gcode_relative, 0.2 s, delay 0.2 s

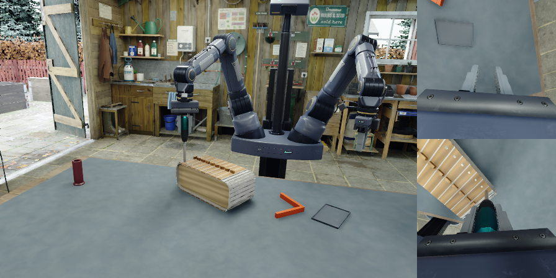R 481 -383 267, 2 2 -100, 36 -93 -1, 31. L 453 301 251, -1 0 -100, -88 47 1, 30. Base. Camera 1608 -47 567, -94 -20 -28, -21 98 3

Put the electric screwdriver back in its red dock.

T1 G91 G1 X0.8 Y-4.4 Z4.2 A1.5 B0.1 C0.0 S0.0
